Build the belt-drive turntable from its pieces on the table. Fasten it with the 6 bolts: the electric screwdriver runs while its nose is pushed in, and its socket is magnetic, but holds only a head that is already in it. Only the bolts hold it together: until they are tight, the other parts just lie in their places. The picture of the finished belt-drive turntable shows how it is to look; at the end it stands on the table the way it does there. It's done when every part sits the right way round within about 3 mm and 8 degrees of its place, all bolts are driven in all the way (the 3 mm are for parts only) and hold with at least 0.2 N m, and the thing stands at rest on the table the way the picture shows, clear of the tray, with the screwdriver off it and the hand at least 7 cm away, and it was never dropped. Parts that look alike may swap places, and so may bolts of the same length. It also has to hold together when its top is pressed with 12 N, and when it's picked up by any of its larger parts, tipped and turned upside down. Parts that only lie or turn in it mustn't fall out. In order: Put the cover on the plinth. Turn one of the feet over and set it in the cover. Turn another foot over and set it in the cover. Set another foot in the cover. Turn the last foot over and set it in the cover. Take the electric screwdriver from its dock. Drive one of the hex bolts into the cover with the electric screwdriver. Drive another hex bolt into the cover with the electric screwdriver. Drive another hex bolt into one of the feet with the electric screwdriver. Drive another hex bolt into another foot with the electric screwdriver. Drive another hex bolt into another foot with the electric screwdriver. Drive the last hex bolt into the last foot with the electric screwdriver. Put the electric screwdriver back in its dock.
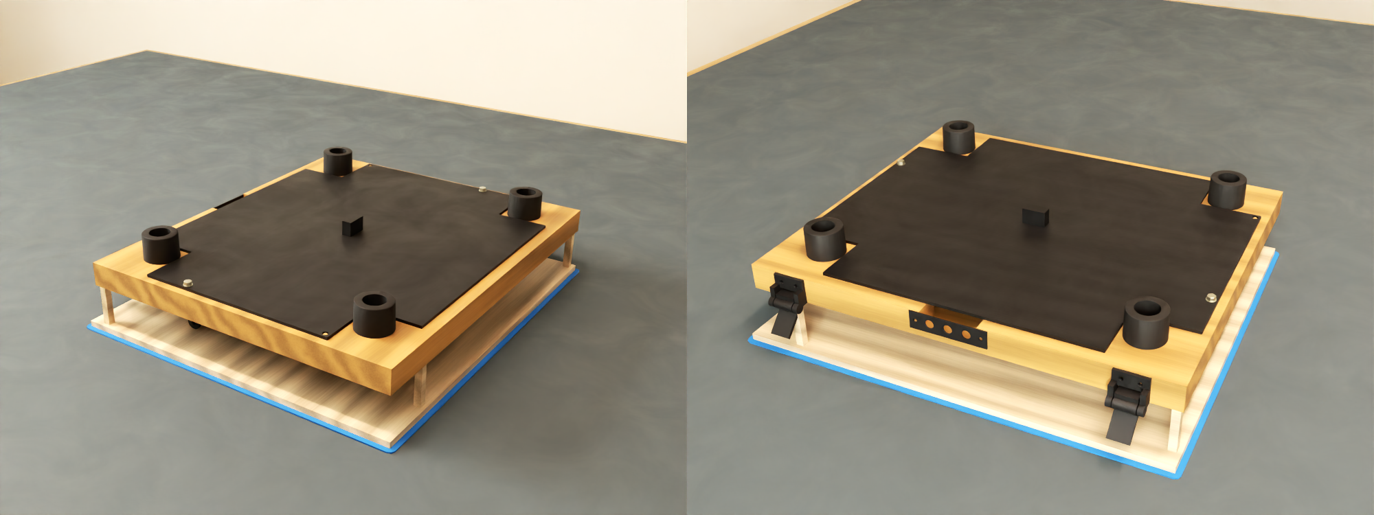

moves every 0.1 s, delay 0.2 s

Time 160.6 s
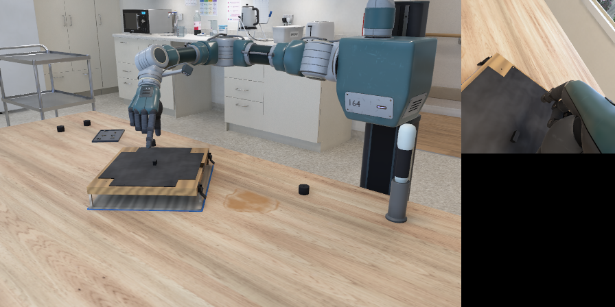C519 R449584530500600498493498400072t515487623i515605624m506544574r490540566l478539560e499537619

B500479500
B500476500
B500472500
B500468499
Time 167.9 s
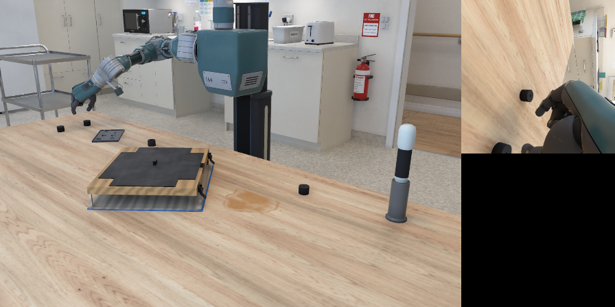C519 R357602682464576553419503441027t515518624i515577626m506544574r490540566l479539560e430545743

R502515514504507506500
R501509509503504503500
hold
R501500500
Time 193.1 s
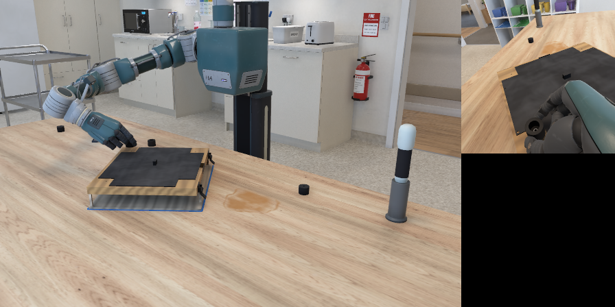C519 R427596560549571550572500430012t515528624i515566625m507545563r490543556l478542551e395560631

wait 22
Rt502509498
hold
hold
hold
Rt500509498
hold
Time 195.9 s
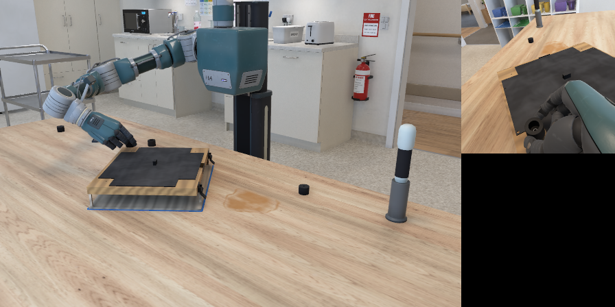C519 R427596560549571550572500430012t516528624i515565625m507545563r490543556l478542551e395560631

hold
hold
Rt501509498
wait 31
Rt500509498
hold
hold
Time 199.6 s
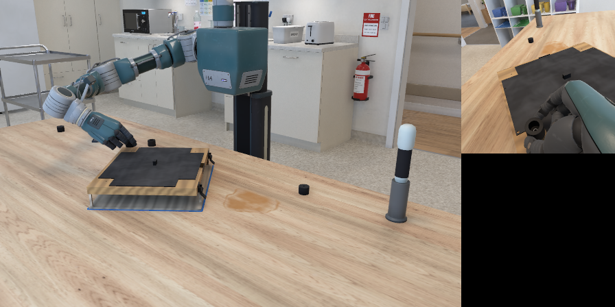C519 R427596560549571550572500430012t515528624i515565625m507545563r490543556l478542551e395560631

Rt501509498
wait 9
R502501500
R503506501
R503510501
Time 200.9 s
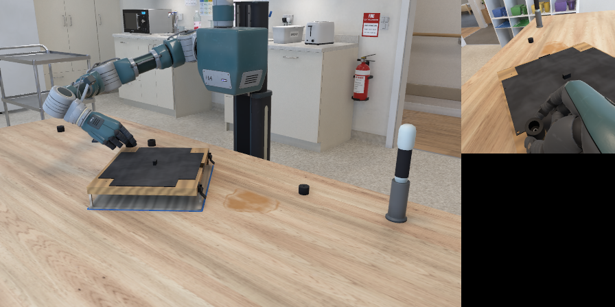C519 R427596560549571550572500430012t515528624i515565625m507545563r490543556l478542551e395560631

R502509501
R502506500
R501503500500500500500
hold
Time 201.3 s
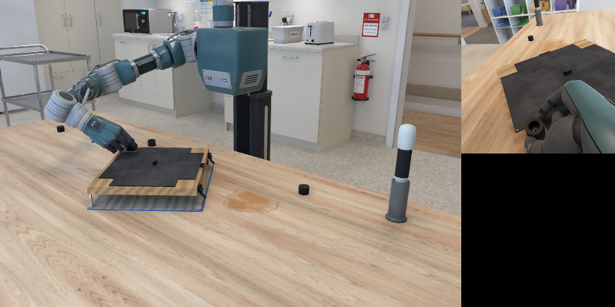C519 R427600560549571550572500430012t515528624i515565625m507545563r490543556l478542551e395562632

R501500500t501509498
Ri501493498
hold
Rt500508498
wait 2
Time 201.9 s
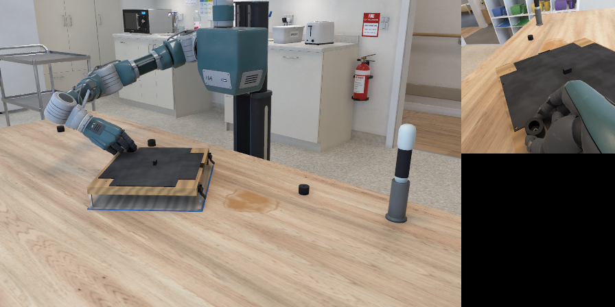C519 R427600560549571550572499430008t515531624i516562624m507545563r490543556l479542551e396562631

Rt501508498
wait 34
Rt501504499i501496499
Rt501500500i500499500
Rt500499500i500501500
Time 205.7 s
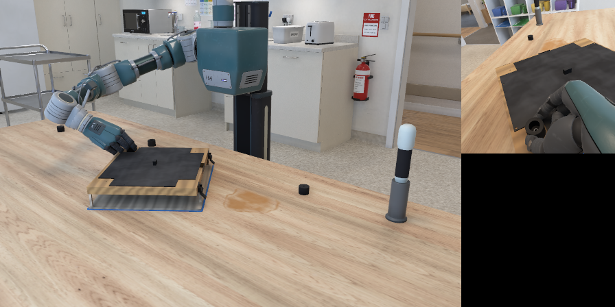C519 R427600560549571550572499430008t515531624i516563625m507545563r490543556l479542551e396562631

Rt500498500i500502500
Rt500498500i500502500
Rt500497500i500503500
Rt500491500i500509500m500499504r500498504l500499503
Rt500491500m500498507r500499505l500498505
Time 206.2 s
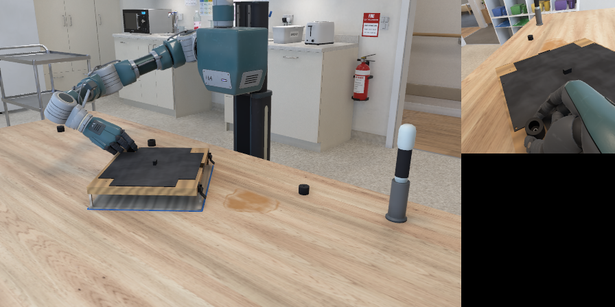C519 R427600560549571550572499430012t515528624i516565625m507545563r490543556l479542551e396562631

Ri500507500m500498507r500499505l500498506
Rm499500506r500499505l500499505
Rm499500505r500499505
Rr500499504l500500502
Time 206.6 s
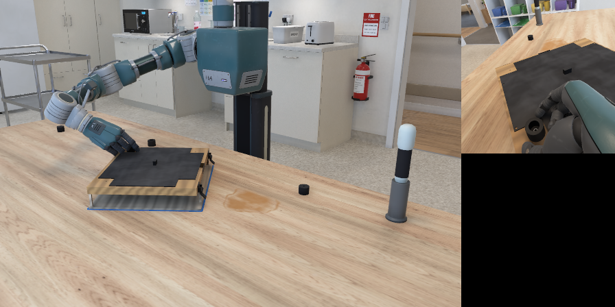C519 R427600560549571550572499430024t515519624i516575625m507543571r490541562l479539557e396562631

R500496500m500500502
R498490498t500499501
R497484496t500497501i500502501
R497480494
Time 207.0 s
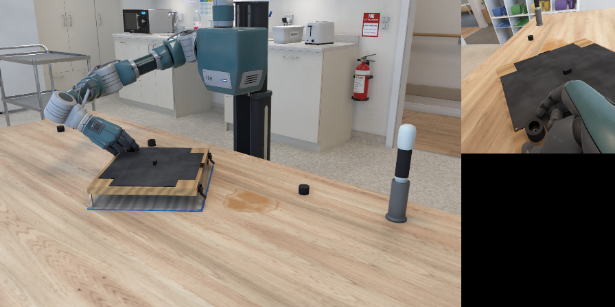C519 R426598560549571550572500430026t515518624i516575625m506543574r490540566l479539559e395561631

R498481494t500499500
R498485495
R499491497
R500496499
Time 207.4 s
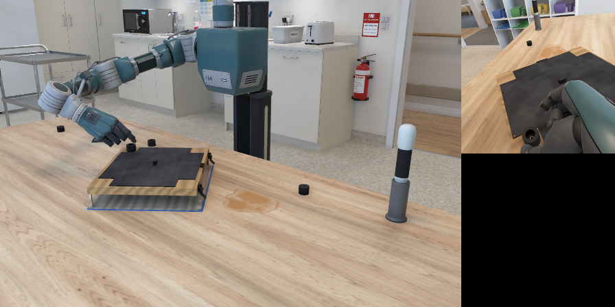C519 R425591557549571550572499430029t515517625i516577626m506543574r490540566l479539559e396558628

R501498500
hold
hold
hold
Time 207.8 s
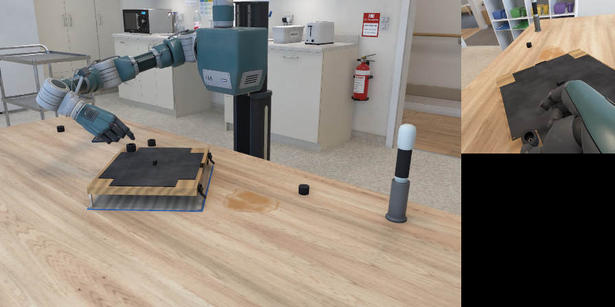C519 R424590557549571550572499430029t515517625i516577626m506543574r490540566l479539559e396557628

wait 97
Rt500501500i500499500
R498496504501502502500
R493490510502505505500
R486483517503508508500e484484525
R481479523504510510500
R479484526504512512500
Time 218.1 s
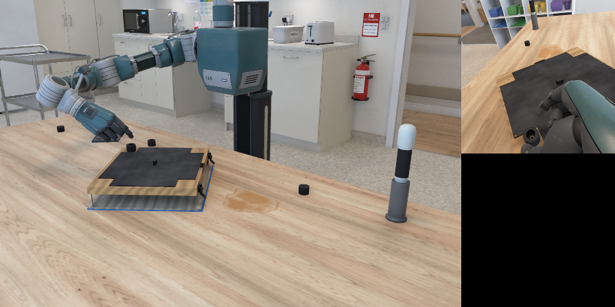C519 R421586561548573549567506426027t515517625i516576626m506543574r490540566l479539559e392554634

R479493527505512512500
R480499527505512513500e488486535
R481503526505513513500
R481505526505513513500
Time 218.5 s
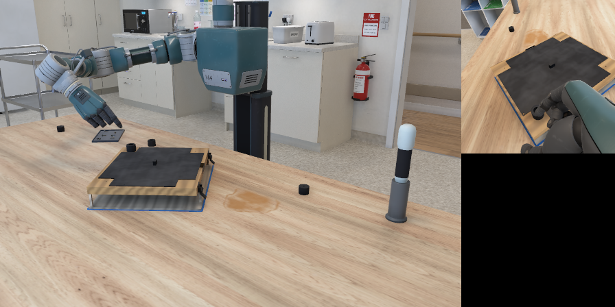C519 R413582571544577547553520417027t515517625i516576626m506543574r490540566l479539559e386547650

R479506527505512513500
R479506527505512513500
R479507527505513513500e497490531
R479507526505513513500
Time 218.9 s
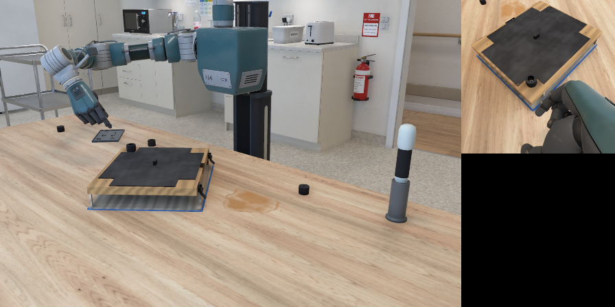C519 R402585584537581545528537411027t515517625i516576626m506543574r490540566l479539559e383543665

R479505526505512513500
R479505525504512513500
R480507525505512513500
R481507527505513513500e503493524
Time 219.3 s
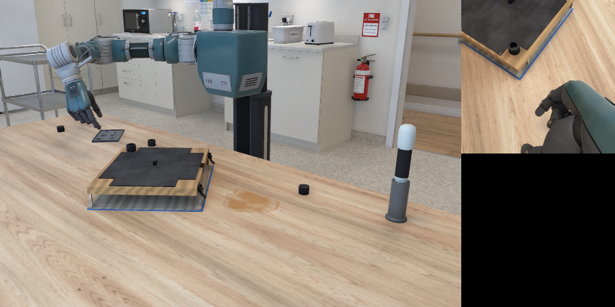C519 R394588594531584545506545411027t515517625i516576626m506543574r490540566l479539559e384540677

R481506528505513513500
R480505528505512514500
R479506527505512513500
R478505526505512513500
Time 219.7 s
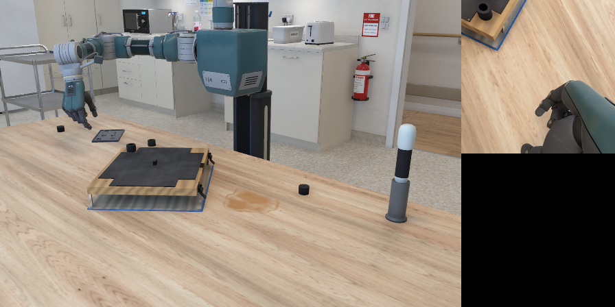C519 R385591606523586546480551416027t515517625i516576626m506543574r490540566l479539559e386538688

R478506526505513513500
R479506525505513513500
R480505525505512513500e505497515
R480505525505512514500
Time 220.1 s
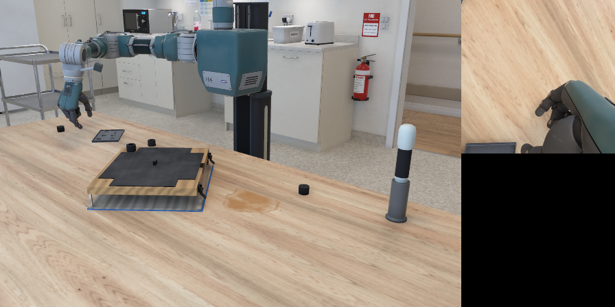C519 R375594618516586549456550426027t515517625i516576626m506543574r490540566l479539559e388538695

R480505524505513514500
R479507524505513513500
R478507526505512513500
R478506526505512513500
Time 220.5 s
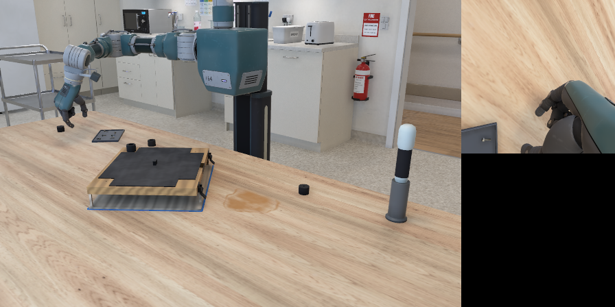C519 R365597630509584553431544442027t515517625i516576626m506543574r490540566l479539559e390537700

R479506527506513513500
R480507526506513513500
R480507527505512513500
R479507527505512514500
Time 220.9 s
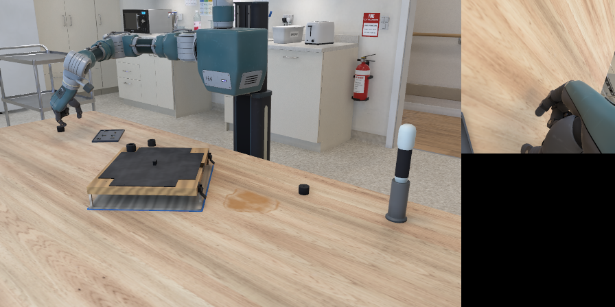C519 R356599641505581559416535458027t515517625i516576626m506543574r490540566l479539559e391539704

R478508527505513514500e502501503
R479508526505513513500
R481509526505512513500
R482510524505511512500
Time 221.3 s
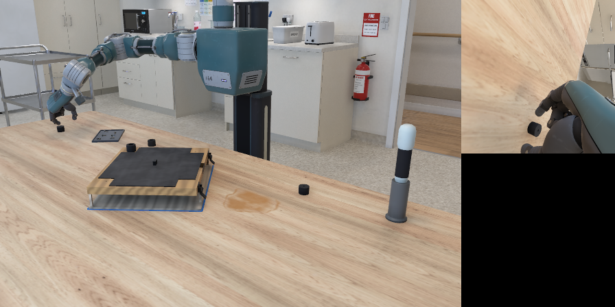C519 R347602653501577564405520477027t515517625i516576626m506543574r490540566l479539559e392540705

R481509522504510511500
R484507517503508509500
R489505512503506507500
R495502507502504505500
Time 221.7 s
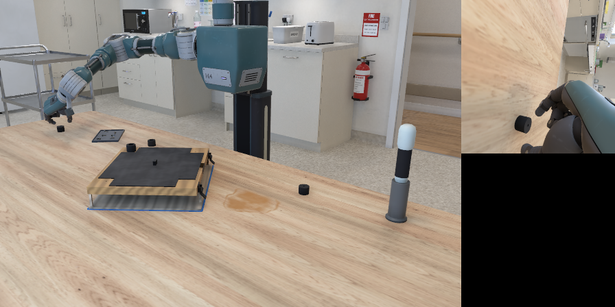C519 R338606663499572569400505494027t515517625i516576626m506543574r490540566l479539559e392542705

hold
hold
R501499500
hold
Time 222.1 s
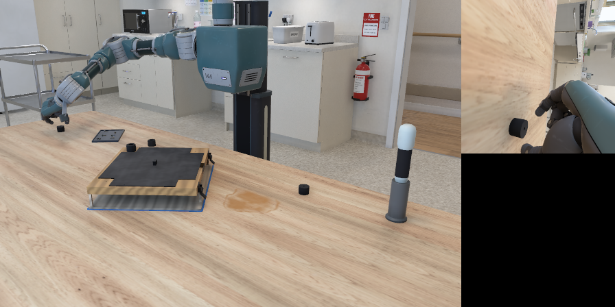C519 R336608666499571571400500499027t515517625i516576626m506543574r490540566l479539559e392543704

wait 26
R501505502
R501512504
R501514505
R501510504
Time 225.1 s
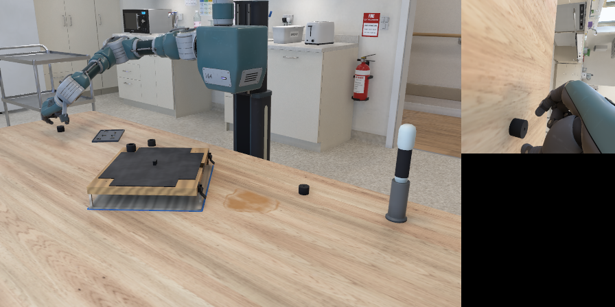C519 R336609666499571571400500499027t515517625i516576626m506543574r490540566l479539559e392543704

R501508503
R501508503
R501505502
hold
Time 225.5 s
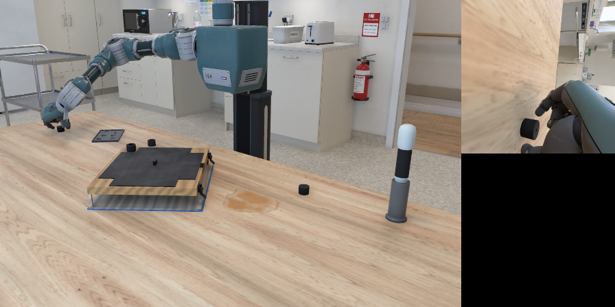C519 R336615668499571571400500499027t515517625i516576626m506543574r490540566l479539559e392544704

R501499500
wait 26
Rt500501500i500498500
Rt500507500i500493500
Rt500512500i500487500
Rt500512500i500488500
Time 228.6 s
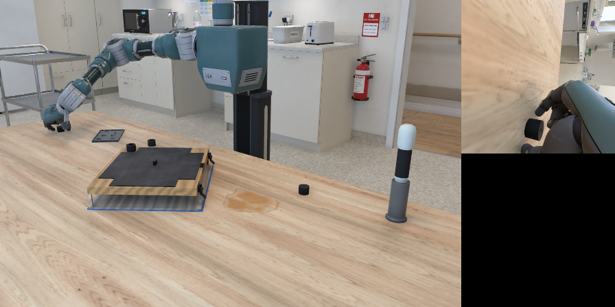C519 R336615668499571571400500499026t515518625i516575626m506543574r490540566l479539559e392544704

Rt500504499i500495499
Rt500507498i500492497m500500497r500500498l500500498
Rt501510497i501489497r500500497
R501497501495500499500i501491497m500500497r500500497l501500497
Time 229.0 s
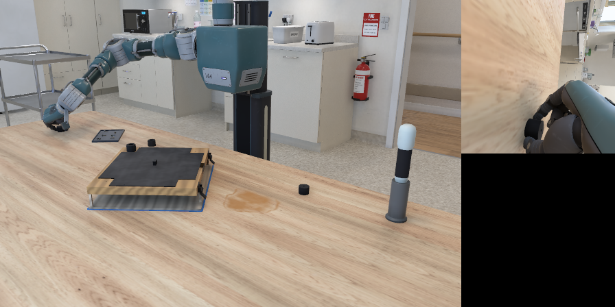C519 R336615668499571571400500499013t515527624i515565625m506543574r490540565l479539559e392544704

R501495501488499499500t501511498i502491498m500500497r500500497
R501494502486500500500m500500497r500500497l501501498
R501495502488500500500m500500497r500500497l500500498
R501497502488500499500t500509497i501490497m500500497r500500497l500500498
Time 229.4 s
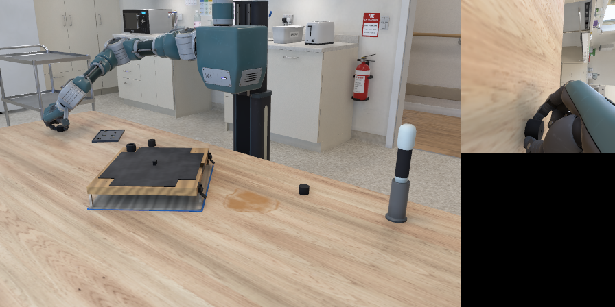C519 R336614668499578563400500498012t515527624i516565625m506544570r490540562l479540556e394543709

R501497502485500499500i501489497m500500497l500500498
R501496503482500499500m500500497r500501497l500501498
R502496504481500500500t501510498m500500497l500501498
R502496504481500500500m500501498
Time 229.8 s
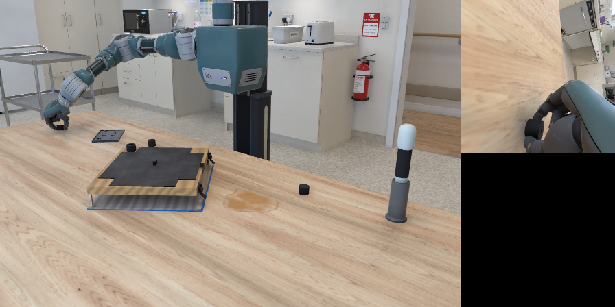C519 R335613669500591542400501498012t515527624i516565625m506544566r490540558l479540553e399540717

R502496503481500499500i501490498m500501498r500501499l500501499
R501497504481500499500m500501499
R501498504481500499500r499502499
R501499504480500500500i501490497
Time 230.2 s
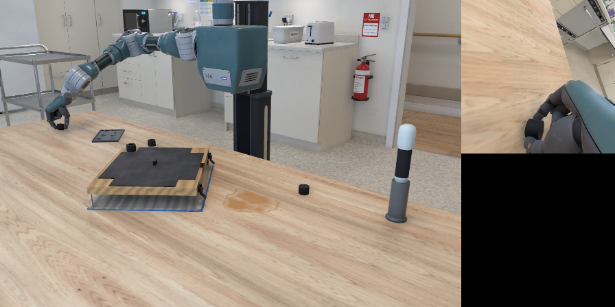C519 R336613669500598519400500498012t515527624i515565626m506545563r490542556l479541551e407536727

R501499504480500500500
R501499505481500499500
R500499504481500499500
R500500504481500499500
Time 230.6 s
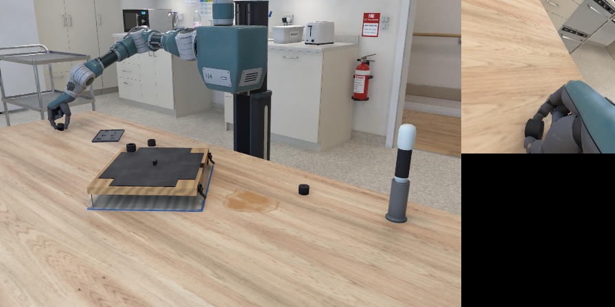C519 R336613670500599487400500498013t515527624i515565625m506545563r490543556l478542551e414534733

R501500504481500499500
R502500504480500499500e509500507
R502501503480500499500
R502502502483500500500
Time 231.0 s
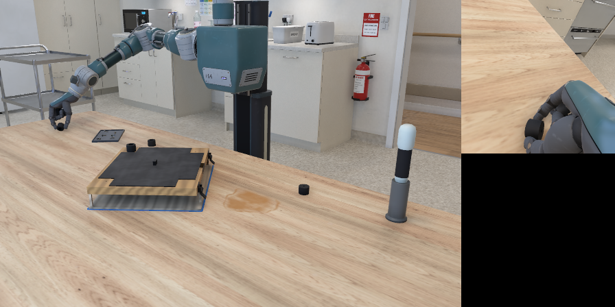C519 R336613670501593463400501498012t515527624i515565625m506545563r490543556l478542551e418532737

R501502502487501500500
R501502502488501500500
R501502501488500500500
R502501499488500500500
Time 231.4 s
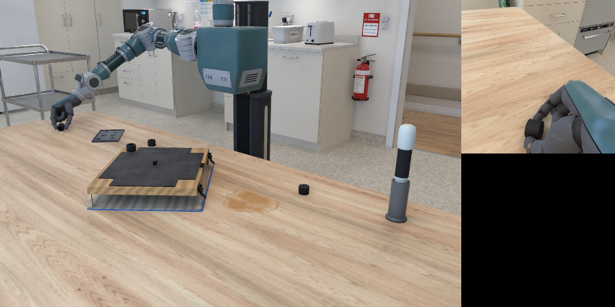C519 R335614672501581441400500498012t515527624i515565625m506545563r490543556l478542551e420534738

R502501498490500500500
R502502498493500500500
R502502498t500505499i501495499
R502502498t499500500i500501500
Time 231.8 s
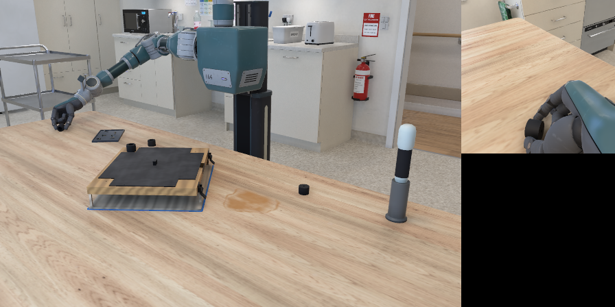C519 R335614671501571430400499499012t515527624i515565625m506545563r490543556l478542551e425545741

Rt500499500
Rt500498500i500502500
Rt500498500i500502500
Rt500497500i500503500
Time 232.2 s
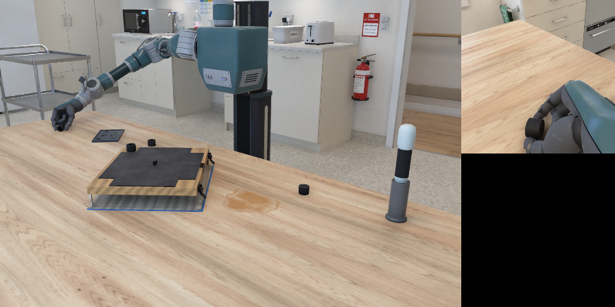C519 R336615671501571429400500498014t515526624i515566625m506545563r490543556l478542551e425546740

Rt500493500i500506500m500499504r500499504l500500502
Rt500493500m500498507l500499503
Rt500496500m500498507r500498506l501497504
Rt500499500m500500506r500500504l501498505
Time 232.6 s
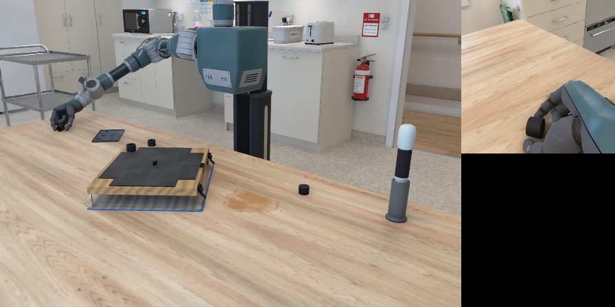C519 R336615671501571429400500498021t515521624i515571625m506544565r490542558l478542552e425546740

R501498501502500500500t500501500m500501504r500501503l500500503
R501497500506500500500m500501503r500500502l500500503
R501497499508500500500t500501500r500500502
R502497497509500500500
